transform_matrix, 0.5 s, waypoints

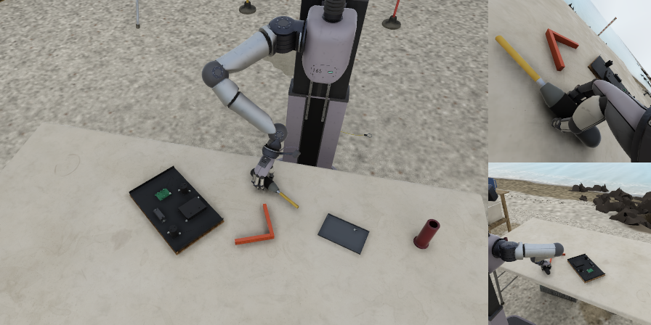R 418 -144 12, 6 10 -99, 87 -50 0, 34, tips 13 11 104, 18 57 105, 3 59 104, -10 57 102. Base. Camera 1268 -27 1125, -64 -15 -76, -21 98 -1
matrix: 0.498 0.865 0.057 0.418 0.859 -0.501 0.103 -0.144 0.118 -0.003 -0.993 0.012; gripper: 0.034; thumb: 0.013 0.011 0.104; index: 0.018 0.057 0.105; middle: 0.003 0.059 0.104; ring: -0.010 0.057 0.102
base: 0.000 0.000 0.000

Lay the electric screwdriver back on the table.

matrix: 0.497 0.866 0.054 0.418 0.860 -0.500 0.105 -0.144 0.118 -0.005 -0.993 0.011; gripper: 0.039; thumb: 0.012 0.017 0.105; index: 0.018 0.064 0.105; middle: 0.004 0.070 0.106; ring: -0.011 0.064 0.102
